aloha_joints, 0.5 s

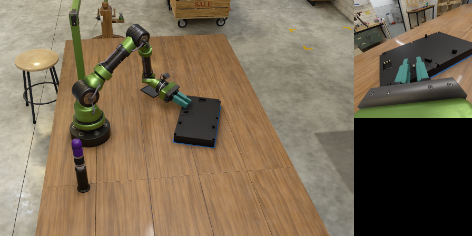R joints -26 49 18 116 -132 101 -51, 433 106 820, 74 -61 -27, -64 -77 0, 20. Camera 143 -1389 1902, 13 78 -61, 99 -14 3
[-0.448, 0.849, 0.315, 2.029, -2.309, 1.767, -0.882, 0.21]

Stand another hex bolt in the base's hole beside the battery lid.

[0.011, 0.608, 0.652, 2.119, -1.966, 1.158, -1.083, 0.21]
